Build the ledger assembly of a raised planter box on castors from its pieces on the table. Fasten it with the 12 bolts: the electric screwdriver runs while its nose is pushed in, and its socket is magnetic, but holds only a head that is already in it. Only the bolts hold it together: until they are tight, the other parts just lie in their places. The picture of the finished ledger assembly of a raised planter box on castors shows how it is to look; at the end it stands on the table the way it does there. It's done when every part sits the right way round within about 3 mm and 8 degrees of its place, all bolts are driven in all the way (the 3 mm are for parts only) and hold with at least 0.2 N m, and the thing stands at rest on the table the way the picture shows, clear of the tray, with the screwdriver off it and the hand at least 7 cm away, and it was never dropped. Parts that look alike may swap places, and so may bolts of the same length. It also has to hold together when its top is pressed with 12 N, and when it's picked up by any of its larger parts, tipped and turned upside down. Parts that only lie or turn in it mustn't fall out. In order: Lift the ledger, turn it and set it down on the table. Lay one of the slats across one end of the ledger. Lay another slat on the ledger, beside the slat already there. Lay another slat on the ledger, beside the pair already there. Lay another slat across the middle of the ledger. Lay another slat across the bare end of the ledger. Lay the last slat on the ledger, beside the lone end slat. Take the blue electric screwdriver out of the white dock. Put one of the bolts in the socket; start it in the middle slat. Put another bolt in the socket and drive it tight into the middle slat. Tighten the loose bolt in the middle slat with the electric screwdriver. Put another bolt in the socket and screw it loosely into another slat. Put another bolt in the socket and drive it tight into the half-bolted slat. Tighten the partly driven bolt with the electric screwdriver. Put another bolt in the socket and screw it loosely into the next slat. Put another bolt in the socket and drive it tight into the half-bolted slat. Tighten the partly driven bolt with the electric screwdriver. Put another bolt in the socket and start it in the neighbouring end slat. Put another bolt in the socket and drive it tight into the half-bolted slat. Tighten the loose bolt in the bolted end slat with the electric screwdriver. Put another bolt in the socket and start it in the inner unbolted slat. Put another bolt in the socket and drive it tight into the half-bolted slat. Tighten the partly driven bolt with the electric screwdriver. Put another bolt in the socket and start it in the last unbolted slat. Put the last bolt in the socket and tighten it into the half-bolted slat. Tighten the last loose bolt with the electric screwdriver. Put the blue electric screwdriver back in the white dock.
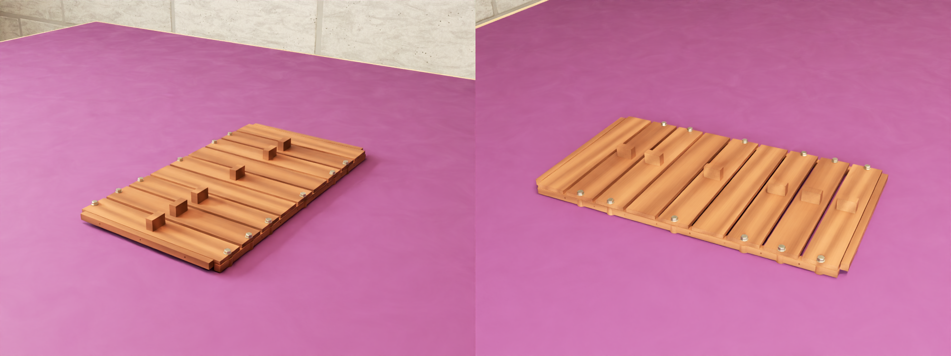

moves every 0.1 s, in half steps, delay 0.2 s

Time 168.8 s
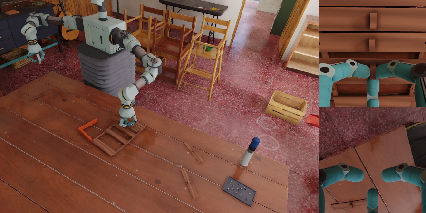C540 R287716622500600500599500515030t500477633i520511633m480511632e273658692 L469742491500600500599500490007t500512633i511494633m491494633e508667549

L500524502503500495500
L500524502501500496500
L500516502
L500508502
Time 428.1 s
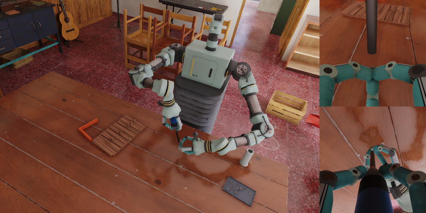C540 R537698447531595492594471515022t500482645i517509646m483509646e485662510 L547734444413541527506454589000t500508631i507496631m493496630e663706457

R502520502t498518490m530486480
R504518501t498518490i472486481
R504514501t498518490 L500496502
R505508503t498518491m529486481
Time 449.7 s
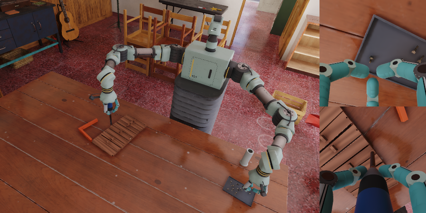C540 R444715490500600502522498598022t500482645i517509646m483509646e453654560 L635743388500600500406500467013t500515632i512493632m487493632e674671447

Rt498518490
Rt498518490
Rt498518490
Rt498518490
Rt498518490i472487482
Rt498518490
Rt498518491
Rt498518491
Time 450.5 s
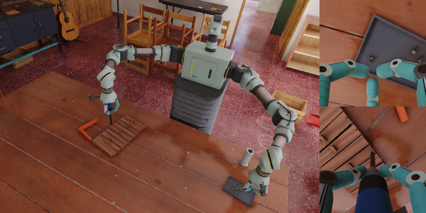C540 R444715490500600502522498598022t500482645i517509646m483509646e453654560 L635743388500600500406500467013t500515632i512493632m487493632e674671447

Rt498518491
Rt498518490
Rt498518490
Rt498518490m529485480
Rt498518490
Rt498518490
Rt498518491
Rt498518491
Rt498518491
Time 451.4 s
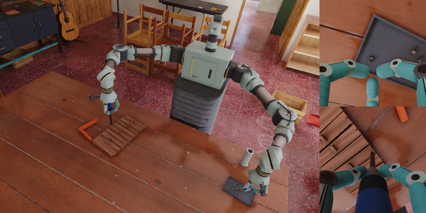C540 R444715490500600502522498598022t500482645i517509646m483509646e453654560 L635743388500600500406500467013t500515632i512493632m487493632e674671447

Rt498518490
Rt498518490
Rt498518490
Rt498518490
Rt498518490
Rt498518490
Rt498518490
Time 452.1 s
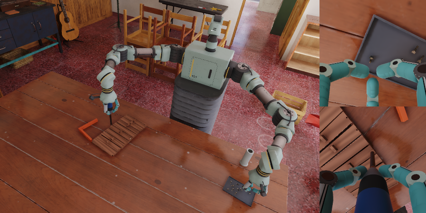C540 R444715490500600502522498598022t500482645i517509646m483509646e453654560 L635743388500600500406500467013t500515632i512493632m487493632e674671447

Rt498518490
Rt498518491
Rt498518491
Rt498518491
Rt498518490
Rt498518490
Rt498518490
Rt498518490
Rt498518490
Rt498518490
Rt498518490
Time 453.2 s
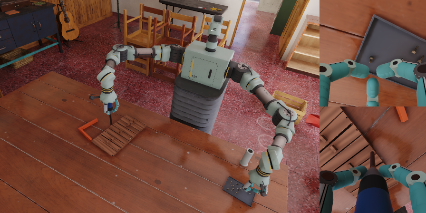C540 R444715490500600502522498598022t500482645i517509646m483509646e453654560 L635743388500600500406500467013t500515632i512493632m487493632e674671447

Rt498518490
Rt498518490
Rt498518490
Rt498518491
Rt498518491
Rt498518490m529486480
Rt498518490
Rt498518490
Rt498518491
Rt498518491
Rt498518491
R500498502t498518490
R496502501t498518490
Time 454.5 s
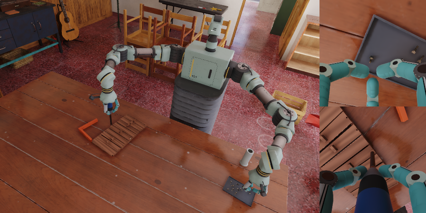C540 R444715490500600502522498598022t500482645i517509646m483509646e453654560 L635743388500600500406500467013t500515632i512493632m487493632e674671447

R496504501t498518491
R496502499t498518491
Rt498518491
R500496502t498518491
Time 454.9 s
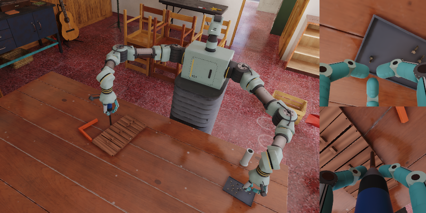C540 R443716490500600502522498598022t500482645i517509646m483509646e453654560 L635743388500600500406500467013t500515632i512493632m487493632e674671447

R501498504t498518490
R501500504t498518490
Rt498518491
R500500502t498518491
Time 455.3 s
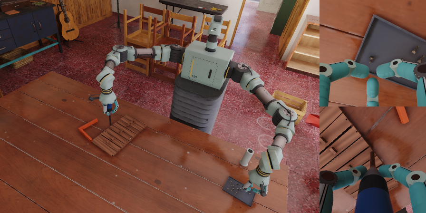C540 R443716490500600502522498598022t500482645i517509646m483509646e453655560 L635743388500600500406500467013t500515632i512493632m487493632e674671447

R502500502t498518490
Rt498518490
Rt498518490
Rt498518491
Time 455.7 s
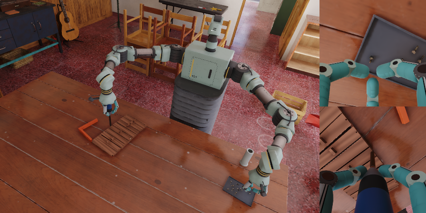C540 R443717490501600502522498598022t500482645i517509646m483509646e453655560 L635743388500600500406500467013t500515632i512493632m487493632e674671447

Rt498518491
Rt498518491
Rt498518491
Rt498518491
Rt498518491
Rt498518491
Rt498518490
Rt498518490
Rt498518491
Rt498518491
Rt498518491
Rt498518491
Rt498518491
Rt498518490
Rt498518490
Rt498518491
Rt498518491
Rt498518491
Rt498518491
Rt498518491
Rt498518490
Rt498518490
Rt498518491
Rt498518491
Rt498518491
Rt498518491
Rt498518491
Rt498518490
Rt498518490
Rt498518491
Rt498518491
Rt498518491
Rt498518491
Rt498518491
Rt498518490
Rt498518490
Rt498518491
Rt498518491
Rt498518491
Rt498518491
Rt498518491
Rt498518490
Rt498518490
Rt498518491
Rt498518491
Rt498518491
Rt498518491
Rt498518491
Rt498518490
Rt498518490
Rt498518491
Rt498518491
Rt498518491
Rt498518491
Rt498518491
Rt498518490
Rt498518490
Rt498518491
Rt498518491
Rt498518491
Rt498518491
Rt498518491
Rt498518490
Rt498518490
Rt498518490
Rt498518491
Rt498518491
Rt498518491
Rt498518491
Rt498518490
Rt498518490
Rt498518490
Rt498518491
Rt498518491
Rt498518491
Rt498518491
R500496502t498518490
R500500502t498518490
R500502502t498518490
Rt498518491
R502500502t498518491
Rt498518491
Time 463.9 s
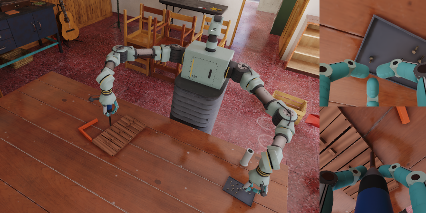C540 R443718490501600502522498598022t500482645i517509646m483509646e453655559 L635743388500600500406500467013t500515632i512493632m487493632e674671447

Rt498518490
Rt498518490m530485479
Rt498518490
Rt498518491
Rt498518491m529486480
Rt498518491
Rt498518490
Rt498518490m530485479
Rt498518490
Rt498518491
Rt498518491m529486480
Rt498518491
Rt498518490m530486479
Rt498518490
Rt498518491m529486480
Rt498518491
Rt498518491
Rt498518490
Rt498518490
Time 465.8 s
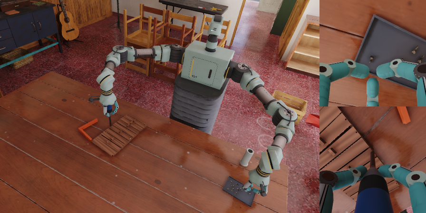C540 R443718490500600502522498598022t500482645i517509646m483509646e453656559 L635743388500600500406500467013t500515632i512493632m487493632e673671447

Rt498518490
Rt498518491
Rt498518491
Rt498518491
Rt498518490
Rt498518490
Rt498518490
Rt498518490
Rt498518491
Rt498518491
Rt498518491
Rt498518490
Rt498518490
Rt498518490
Rt498518490
Rt498518491
Rt498518491
Rt498518491
Rt498518490
Rt498518490
Rt498518490
Rt498518490
Rt498518490
Rt498518490
Rt498518491
Rt498518491
Rt498518490
Rt498518490
Rt498518490m530485479
Rt498518490
Rt498518491m529486480
Rt498518491
Rt498518491
Rt498518490
Rt498518490m530486479
Rt498518490
Rt498518491m529486480
Rt498518491
Rt498518491
Rt498518490
Rt498518490
Rt498518490
Rt498518490
Rt498518490
Rt498518491
Rt498518491
Rt498518490
Rt498518490
Rt498518490m530486479
Rt498518490
Rt498518491m529486480
Rt498518491
Rt498518491
Rt498518490
Rt498518490
Rt498518490m530486479
Rt498518490
Rt498518491m529486480
Rt498518491
Rt498518491
Rt498518490
R500496502t498518490m530486479
Rt498518490
R500494502500488500500t498518491m529486480
R503494504500458500500t498518491
R503494504500424500500t498518491
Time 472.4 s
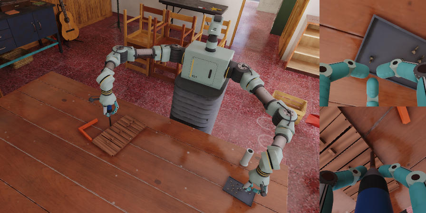C540 R443718490501600502522498598022t500482645i517509646m483509646e453656559 L635743388500600500406500467013t500515632i512493632m487493632e673671447

R503496504500402500500t498518490
R503496504500396500500t498518490m530486479
R501496504500396500500t498518490
R500496502500416500500t498518490
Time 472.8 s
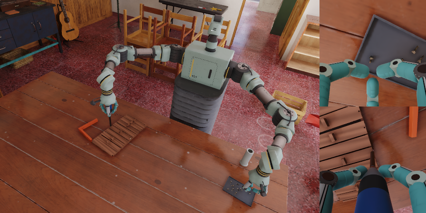C540 R443718490500600501479499598022t500482646i517509646m483509646e453654560 L635743388500600500406500467013t500515632i512493632m487493632e674671447

R500496500500478500500t498518490
R502496500500544500500t498518490
R502496500500590500500t498518491m529486480
R502496502500584500500t498518491
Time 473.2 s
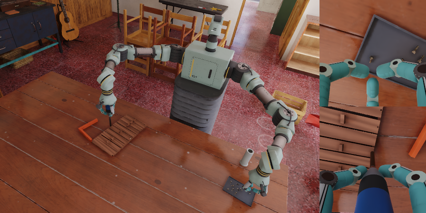C540 R443718490500600501444499583022t500482645i517509646m483509646e453653560 L635743388500600500406500467013t500515632i512493632m487493632e674671447

R503496504500522500500t498518491
R503496506500466500500t498518490
R503496506500452500500t498518491m530485479
R501496504500482500500t498518491
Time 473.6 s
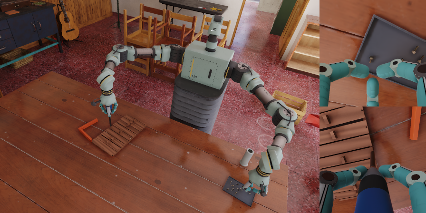C540 R443718490500600501476499597022t500482646i517509646m483509646e453654559 L635743388500600500406500467013t500515632i512493632m487493632e674671447

R500496502500534500500t498518491
R500496500500574500500t498518490
R500496502500598500500t498518490m529486480
R500496502500594500500t498518490
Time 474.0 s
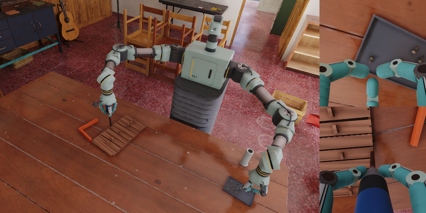C540 R443718490500600501472499596022t500482646i517509646m483509646e453654560 L635743388500600500406500467013t500515632i512493632m487493632e674671447

R500496502500562500500t498518491
R500496502500530500500t498518490
Rt498518490m530486479
Rt498518490
